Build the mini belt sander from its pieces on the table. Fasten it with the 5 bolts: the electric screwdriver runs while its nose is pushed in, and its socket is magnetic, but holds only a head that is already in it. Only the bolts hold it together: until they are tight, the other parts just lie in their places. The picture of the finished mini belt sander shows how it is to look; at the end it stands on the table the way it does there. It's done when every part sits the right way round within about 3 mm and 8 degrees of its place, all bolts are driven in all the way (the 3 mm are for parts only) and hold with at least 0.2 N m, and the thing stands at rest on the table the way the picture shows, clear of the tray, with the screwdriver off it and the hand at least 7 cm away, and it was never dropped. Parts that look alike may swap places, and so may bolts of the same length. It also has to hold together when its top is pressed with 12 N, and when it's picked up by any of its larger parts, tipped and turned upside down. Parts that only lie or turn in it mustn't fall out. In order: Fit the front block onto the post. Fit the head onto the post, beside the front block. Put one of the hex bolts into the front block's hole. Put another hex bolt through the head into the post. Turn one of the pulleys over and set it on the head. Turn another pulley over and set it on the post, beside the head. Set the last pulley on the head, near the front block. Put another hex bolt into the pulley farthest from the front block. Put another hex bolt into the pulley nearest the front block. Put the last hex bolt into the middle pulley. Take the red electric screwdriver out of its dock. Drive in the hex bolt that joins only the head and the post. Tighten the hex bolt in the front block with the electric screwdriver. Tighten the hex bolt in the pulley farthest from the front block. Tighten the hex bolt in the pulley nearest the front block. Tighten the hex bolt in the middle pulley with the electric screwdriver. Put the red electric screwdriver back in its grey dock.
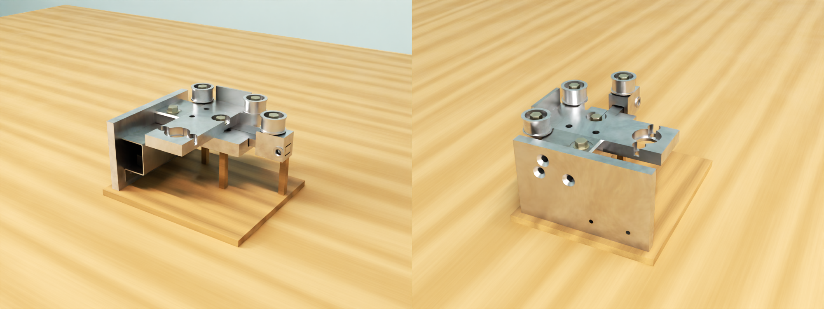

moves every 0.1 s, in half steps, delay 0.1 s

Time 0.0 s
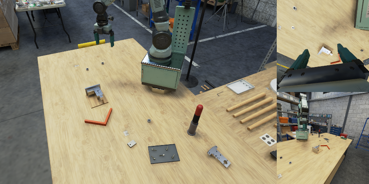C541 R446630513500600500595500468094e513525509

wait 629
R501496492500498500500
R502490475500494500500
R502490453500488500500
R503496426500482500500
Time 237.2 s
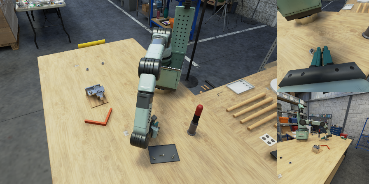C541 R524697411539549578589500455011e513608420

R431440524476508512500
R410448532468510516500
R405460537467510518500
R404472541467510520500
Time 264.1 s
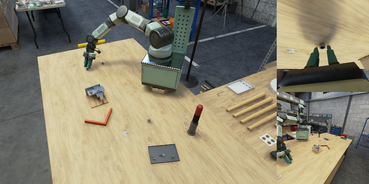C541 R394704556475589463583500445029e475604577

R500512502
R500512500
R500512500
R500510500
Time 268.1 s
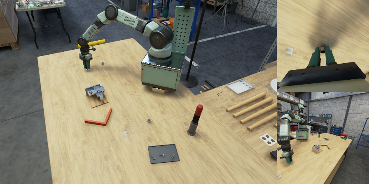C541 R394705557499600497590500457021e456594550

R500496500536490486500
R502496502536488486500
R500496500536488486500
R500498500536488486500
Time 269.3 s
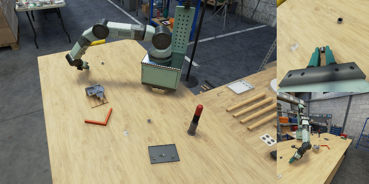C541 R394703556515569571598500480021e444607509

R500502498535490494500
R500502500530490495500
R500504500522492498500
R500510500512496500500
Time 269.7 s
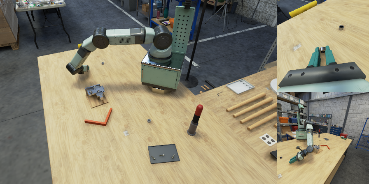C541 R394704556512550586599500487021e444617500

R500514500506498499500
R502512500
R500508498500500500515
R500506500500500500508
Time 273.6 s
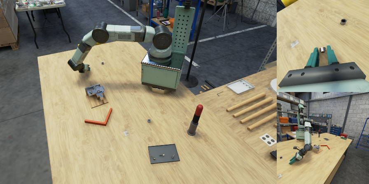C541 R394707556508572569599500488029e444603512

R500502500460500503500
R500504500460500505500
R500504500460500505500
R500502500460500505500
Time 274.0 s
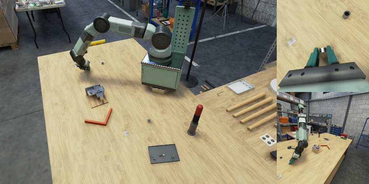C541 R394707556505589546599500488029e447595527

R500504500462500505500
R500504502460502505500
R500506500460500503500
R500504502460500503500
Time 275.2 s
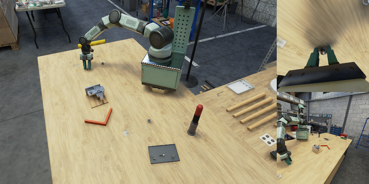C541 R394708557496593464599500488029e466611568

R500498500470500503500
R500500500476500502500
R500500498484500501500
R502500502490500502500
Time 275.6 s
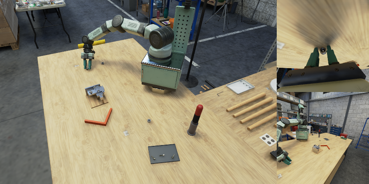C541 R394707557494584447599500488029e468620570

R502500500494500501500
R500500500496502501500
hold
hold
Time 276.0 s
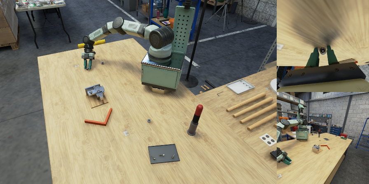C541 R394707557493582443599500487029e468621571

hold
hold
Re483482483
Re483482483
Re483482483
Re483482483
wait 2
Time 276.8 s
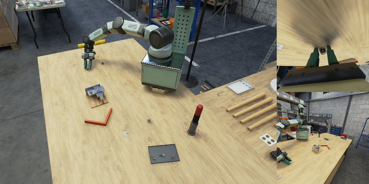C541 R394707557493582443599500488029e466619569

hold
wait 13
R500500500500500500471
hold
hold
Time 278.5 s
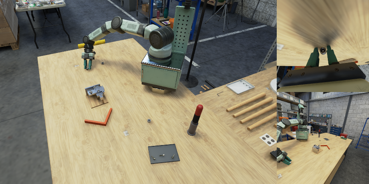C541 R394707557493582443599500487028e466619569

hold
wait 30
R500496500
R500484500
R502468498
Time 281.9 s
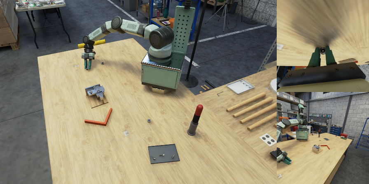C541 R395707557493582443599500487021e466618569

R505450491504498497500
R508438478509496492500
R514434455518494487500
R523440433525492483500
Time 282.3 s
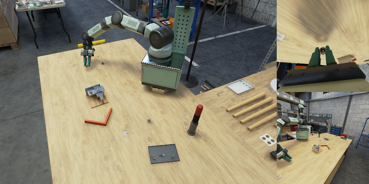C541 R396696554496585447599497489021e466603568

R529452422531490482500
R531466423533488482500
R533474423533488482500
R533480425534488484500
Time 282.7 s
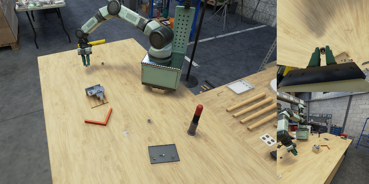C541 R401687538510594467599487494021e461584553

R535484423536486486500
R535488425537484489500
R536490427537484491500
R536490431537484493500
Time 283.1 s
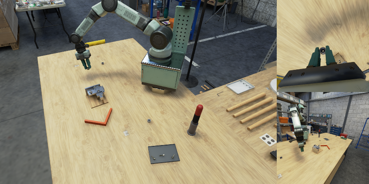C541 R409684522521598493598479500021e457573532

R536490429538484497500
R538490430536484500500
R541490432537484502500
R541492436535484504500
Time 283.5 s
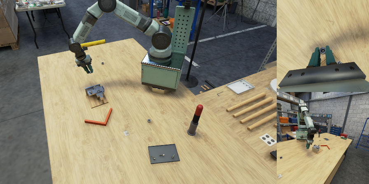C541 R416682507522595522597476505021e457566509

R541498434536484508500e516490396
R540500436536486510500
R542500438537486512500
R543498442535486514500
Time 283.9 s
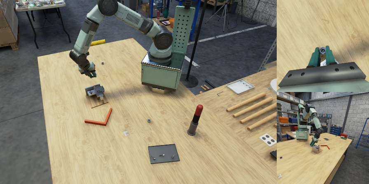C541 R425681494513587548598480509021e461565487

R544500439533486516500
R546504439534488518500
R545508443532490521500
R543510446530490519500
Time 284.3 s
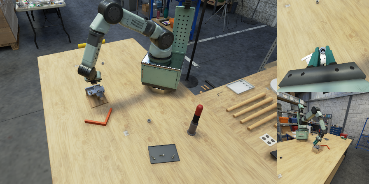C541 R434682481498573568598489515021e469569464

R539512455525492518500
R532516464519494515500
R522516476514496512500
R515514483509498506500
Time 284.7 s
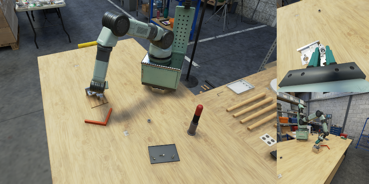C541 R441684472486560579598499519021e475577450

R509508492
hold
hold
hold
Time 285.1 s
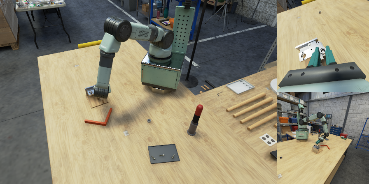C541 R443686471484558580598500519021e476578449

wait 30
R500504500
R498510500500498502500
R498512500
R500512500
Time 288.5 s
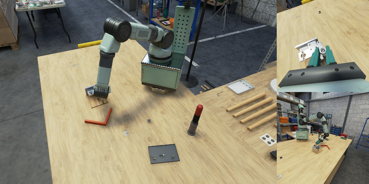C541 R442687471483557580598500520021e476579448

R500512500
R500512500
R500512500
R500510500
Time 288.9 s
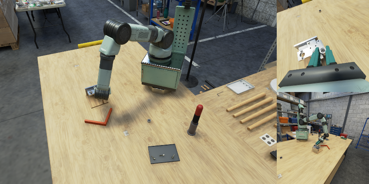C541 R442690471483557580598500520021e475582447

R500508500
hold
R500502500
R500502500498500500515
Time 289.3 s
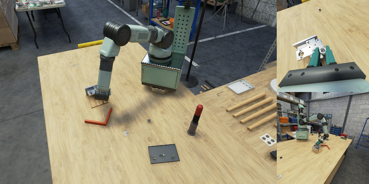C541 R442691471483557580598501520021e475582447

R500502500498500500507
hold
hold
hold
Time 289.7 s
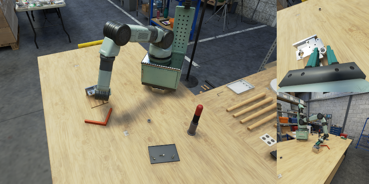C541 R442691471483558580598501520028e475582447

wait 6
Re535504467
hold
R500500498500500500500
hold
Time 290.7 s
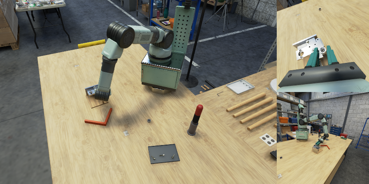C541 R442691471483558580598501520028e479583443

hold
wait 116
R500492500
R502484498
R502476498
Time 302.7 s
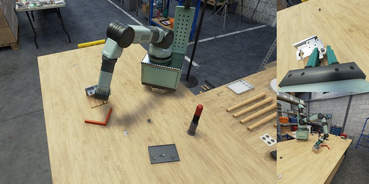C541 R442690471483558580598501520028e480581443

R500468500
R497466519502502500500
R494468546502506500500
R489476575502510500500
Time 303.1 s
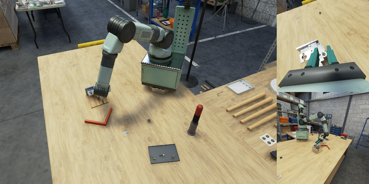C541 R442683475485557581598500518028e480576446

R484484594504514501500
R480492603504516501500
R478494605504514499500
R479496609504514499500
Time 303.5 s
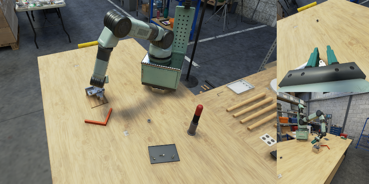C541 R438681496493555583600500508028e474573454

R479498609504514499500
R479500609504514501500
R476504606502516502500
R478508607502516500500
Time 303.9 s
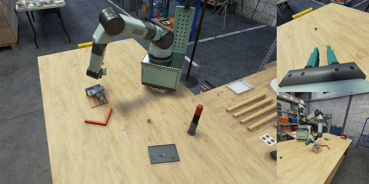C541 R434681518502553585600500497028e466575463

R479510611504514499500
R479512611504514499500e456526561
R478512605504514499500
R480514603504514499500
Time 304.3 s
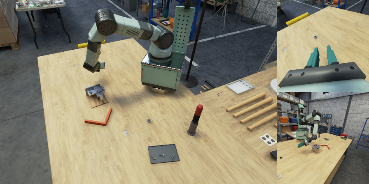C541 R430683541512551585599500486028e457581476

R480518605504514499500
R484524602502512500500
R484528602504512501500
R484534594504512501500
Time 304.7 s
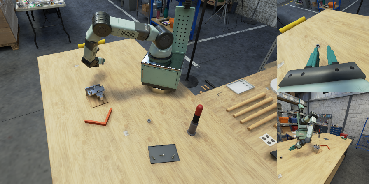C541 R426688563521549585597500476028e449590489

R483542588504512499500
R485548574502510500500
R487550555500508500500
R493542532500504500500
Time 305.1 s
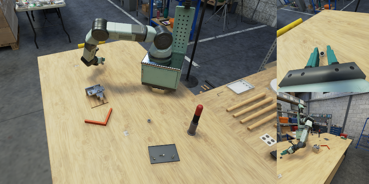C541 R423697579528547584595500469028e444603502

R497534515
R499522504
hold
hold
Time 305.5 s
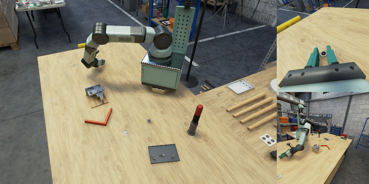C541 R423702581528547584595500468028e444608504

hold
R500500500
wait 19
R500502500
R500506500
R498510500
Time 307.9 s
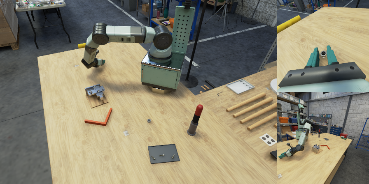C541 R423703581528547584595500468028e444608504

R498512500
R500512500
R500512500
R500510500
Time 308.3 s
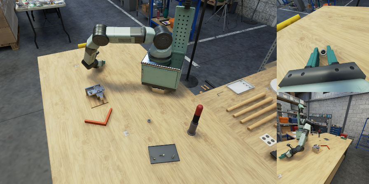C541 R423705581528547584595500468028e444611504

R500508500
R500504500500500500472
R500502500
hold
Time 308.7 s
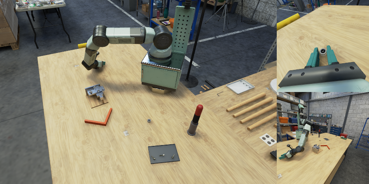C541 R423706581528547584595500468021e444612504

hold
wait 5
Re502508486
hold
hold
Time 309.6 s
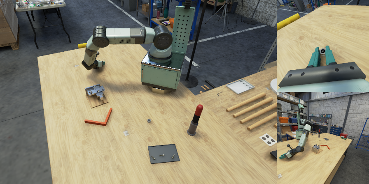C541 R423706581528547584595500468021e444613502

hold
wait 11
R500496500
R500482500
R500472498496502501500
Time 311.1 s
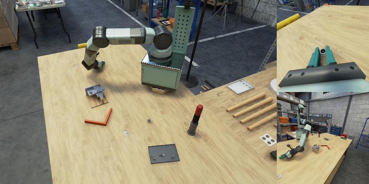C541 R423705581528547584595500468021e444611502

R499474494487502504500
R498482490477504508500
R498488488470504511500
R498494486464506513500
